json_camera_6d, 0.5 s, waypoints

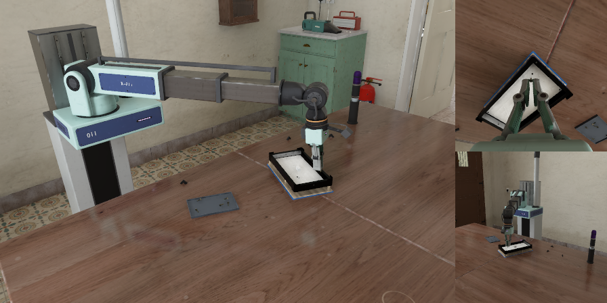R 289 42 1175, 13 91 40, -51 41 -76, 6. Base. Camera 658, -5 -89 -44
{"arm": {"position": [0.289, 0.042, 1.175], "rotation": [0.851, 0.111, -0.514, -0.511, 0.407, -0.757], "gripper": 0.006}, "base": [0.000, 0.000, 0.000]}

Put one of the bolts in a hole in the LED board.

{"arm": {"position": [0.287, 0.052, 1.179], "rotation": [0.849, 0.112, -0.516, -0.512, 0.408, -0.755], "gripper": 0.005}, "base": [0.000, 0.000, 0.000]}
